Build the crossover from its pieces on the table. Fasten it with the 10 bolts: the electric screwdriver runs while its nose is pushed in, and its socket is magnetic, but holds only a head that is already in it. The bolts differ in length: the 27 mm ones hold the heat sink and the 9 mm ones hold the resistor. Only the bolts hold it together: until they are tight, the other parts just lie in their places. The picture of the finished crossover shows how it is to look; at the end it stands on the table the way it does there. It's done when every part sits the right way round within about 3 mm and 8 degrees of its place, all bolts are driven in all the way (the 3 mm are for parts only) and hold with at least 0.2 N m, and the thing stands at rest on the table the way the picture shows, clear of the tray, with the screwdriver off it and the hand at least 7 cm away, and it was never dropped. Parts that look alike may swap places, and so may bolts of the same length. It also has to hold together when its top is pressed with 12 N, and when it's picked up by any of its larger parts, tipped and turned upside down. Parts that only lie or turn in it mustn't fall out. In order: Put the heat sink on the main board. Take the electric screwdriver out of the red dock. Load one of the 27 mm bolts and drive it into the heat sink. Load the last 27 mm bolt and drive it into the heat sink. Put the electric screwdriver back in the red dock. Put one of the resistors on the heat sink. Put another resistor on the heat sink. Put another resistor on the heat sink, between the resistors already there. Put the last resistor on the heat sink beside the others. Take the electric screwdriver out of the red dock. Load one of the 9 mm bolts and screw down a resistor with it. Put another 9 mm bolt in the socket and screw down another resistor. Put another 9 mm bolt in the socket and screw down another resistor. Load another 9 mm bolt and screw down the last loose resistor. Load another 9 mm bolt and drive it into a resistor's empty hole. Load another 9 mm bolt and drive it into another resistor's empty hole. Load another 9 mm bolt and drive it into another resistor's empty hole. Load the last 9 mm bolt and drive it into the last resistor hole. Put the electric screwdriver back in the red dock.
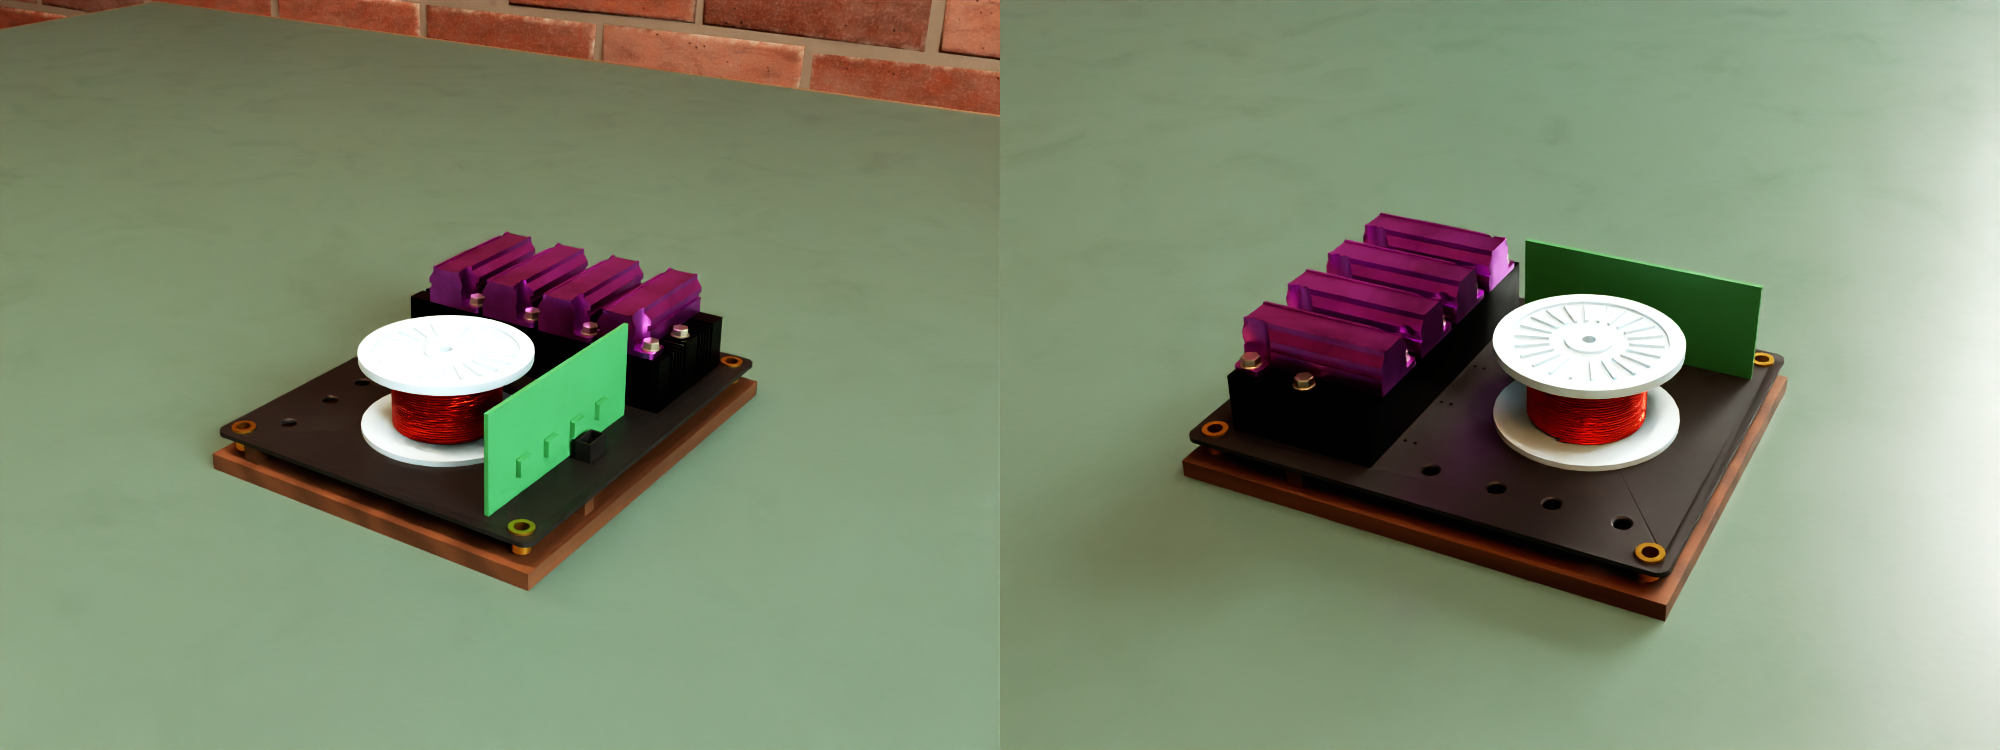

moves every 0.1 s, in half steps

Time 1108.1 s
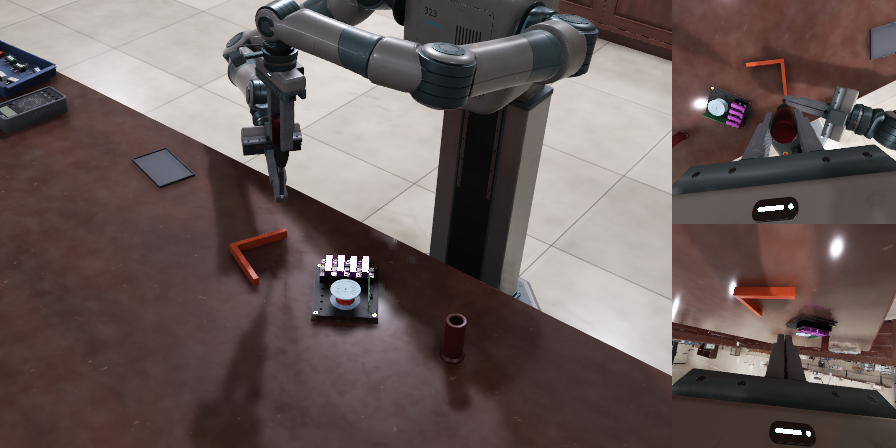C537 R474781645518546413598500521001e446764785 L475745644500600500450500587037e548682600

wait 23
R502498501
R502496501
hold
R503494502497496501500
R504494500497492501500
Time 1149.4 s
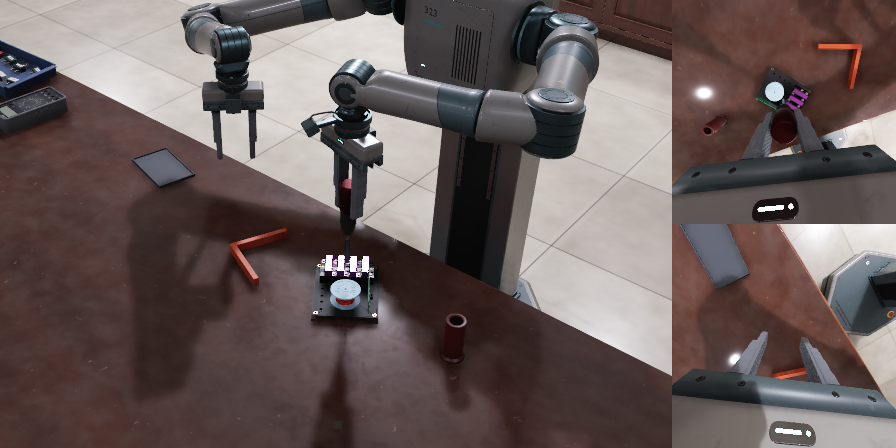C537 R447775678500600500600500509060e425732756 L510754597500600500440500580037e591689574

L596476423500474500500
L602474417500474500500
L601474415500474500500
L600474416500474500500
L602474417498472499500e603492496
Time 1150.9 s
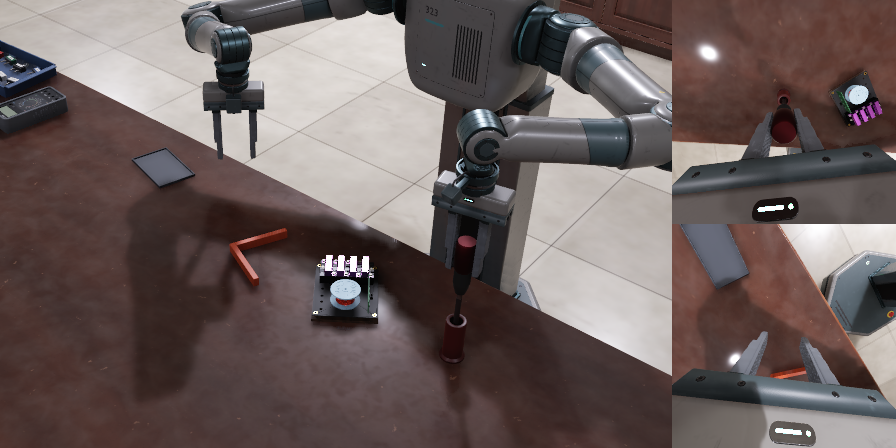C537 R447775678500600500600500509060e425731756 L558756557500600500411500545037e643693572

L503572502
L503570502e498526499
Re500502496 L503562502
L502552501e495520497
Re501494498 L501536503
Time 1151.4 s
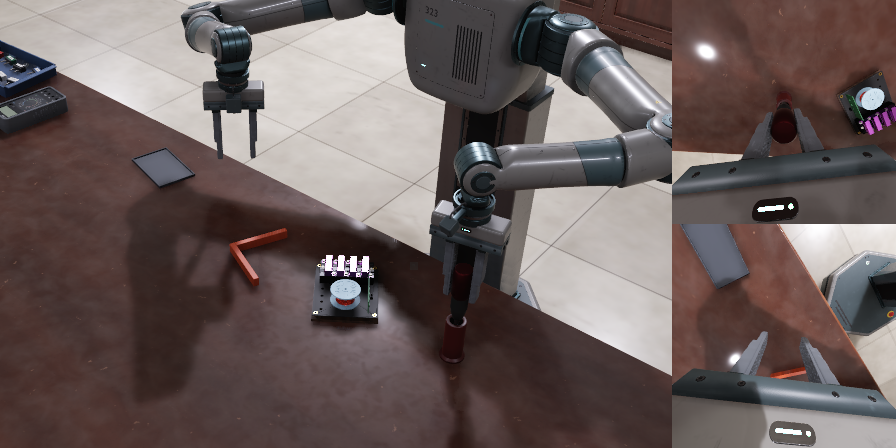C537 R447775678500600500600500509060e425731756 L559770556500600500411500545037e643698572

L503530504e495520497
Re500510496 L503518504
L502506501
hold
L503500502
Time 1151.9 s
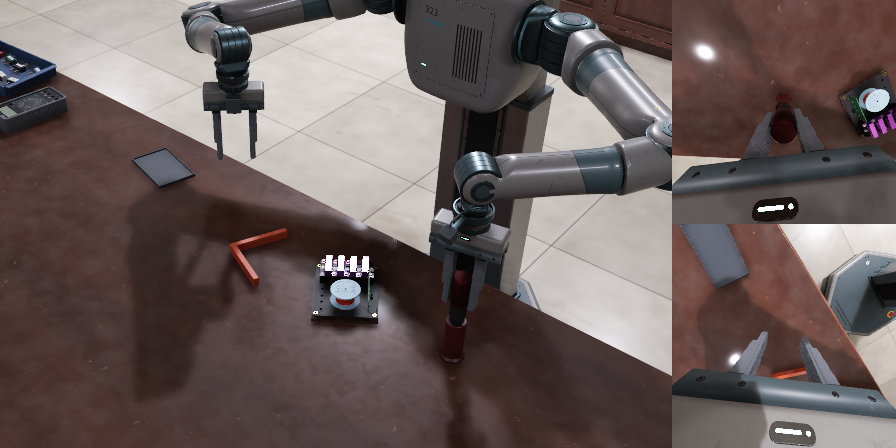C537 R447775678500600500600500509060e425732756 L559774557499600500411499545037e644702572

hold
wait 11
L503500502501500498525
hold
hold
hold
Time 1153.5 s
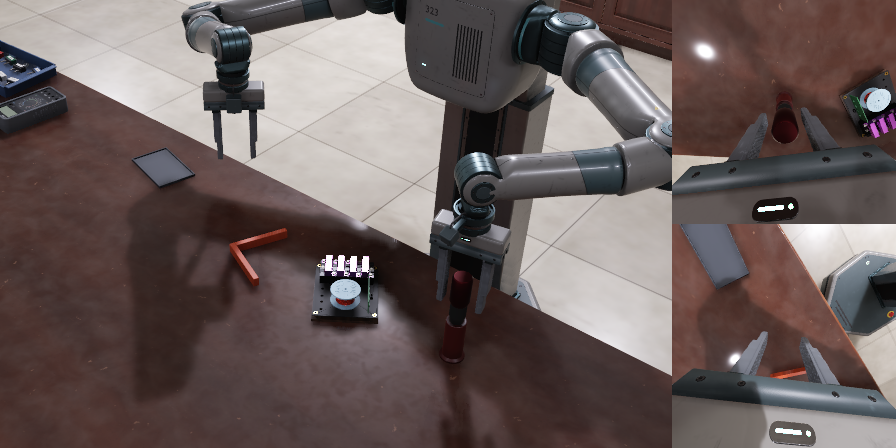C537 R448775678500600500600500509060e425732756 L559774557499600500411499545062e644702571

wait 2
L501496503
L499488502
L499478502e494484499
L500458500
L502440501
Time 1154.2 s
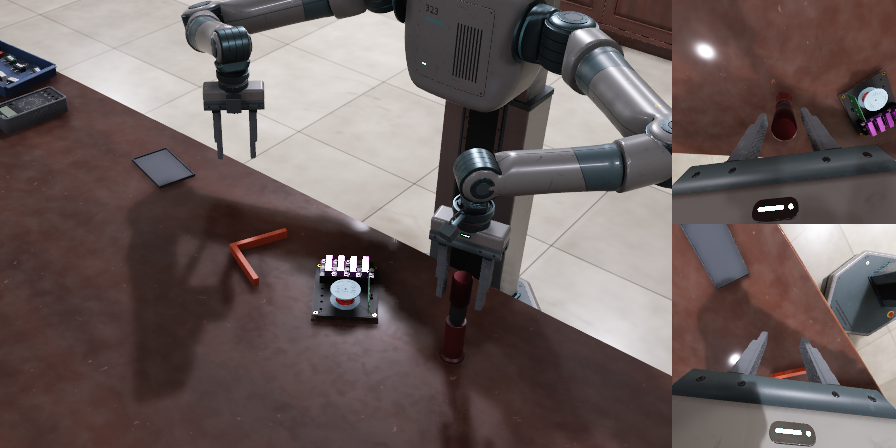C537 R448775678500600500600500509060e425731756 L559771557500600500411499545062e643700571

L501422503
L500412504
L498412503
L498424503
L501442503
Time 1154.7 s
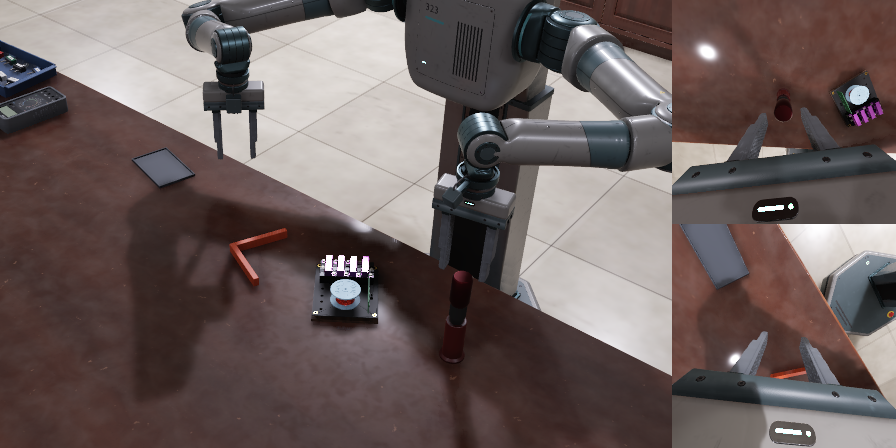C537 R447775678500600500600500509060e425731756 L559754557499600500411499545062e643693572

L502460501
L502478501
L502490501
hold
hold
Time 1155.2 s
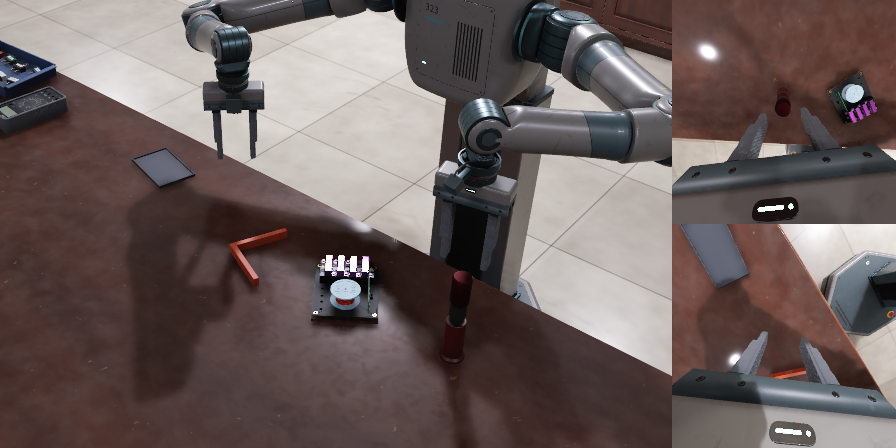C537 R447775678500600500600500509060e425731756 L559749557499600500411499545062e642691572

hold
hold
hold
hold
hold
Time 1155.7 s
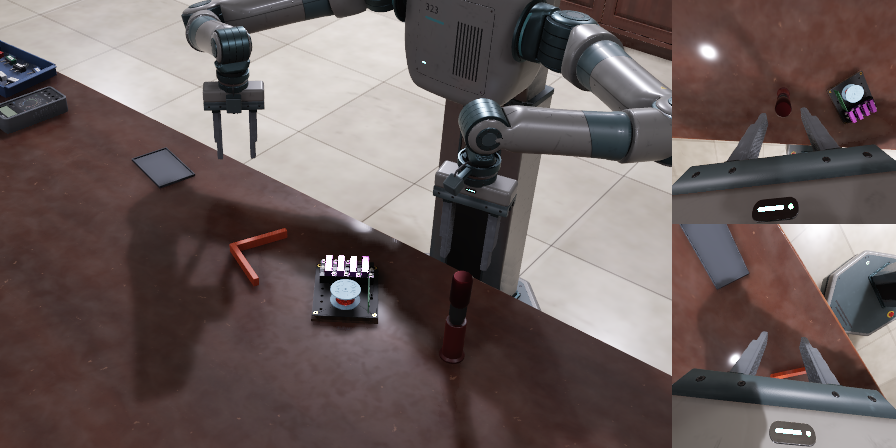C537 R447775678500600500600500509060e425731756 L559749557500600500411499545062e642691572

hold
hold
hold
hold
hold
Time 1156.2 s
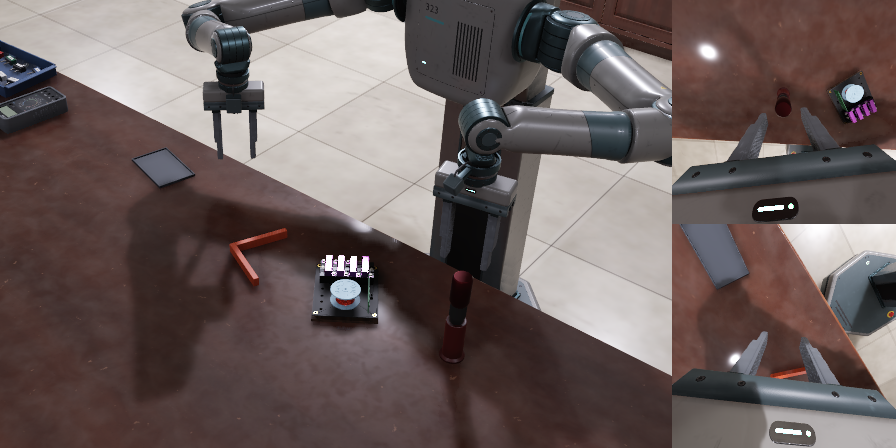C537 R447775678500600500600500509060e425731756 L559749557500600500411499545062e642691572

done
